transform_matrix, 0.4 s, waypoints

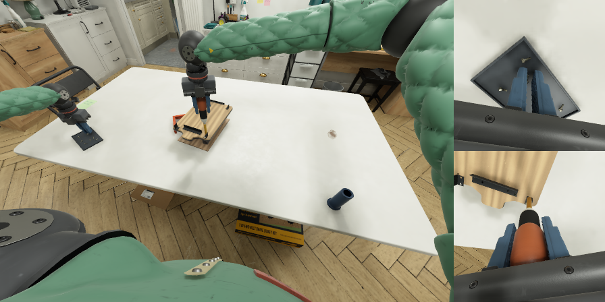R 631 245 226, -2 -2 -100, 38 -93 1, 34. L 575 881 21, 0 0 -100, 24 -97 0, 9. Camera 137 28 605, 63 15 -76, 24 -97 0
right matrix: 0.925 0.380 -0.020 0.631 0.379 -0.925 -0.021 0.245 -0.026 0.012 -1.000 0.226; gripper: 0.034
left matrix: 0.971 0.238 -0.003 0.575 0.238 -0.971 -0.002 0.881 -0.003 0.001 -1.000 0.021; gripper: 0.009

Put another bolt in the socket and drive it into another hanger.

right matrix: 0.927 0.376 -0.021 0.631 0.375 -0.927 -0.021 0.245 -0.027 0.012 -1.000 0.232; gripper: 0.000
left matrix: 0.971 0.238 -0.003 0.575 0.238 -0.971 -0.002 0.881 -0.003 0.001 -1.000 0.015
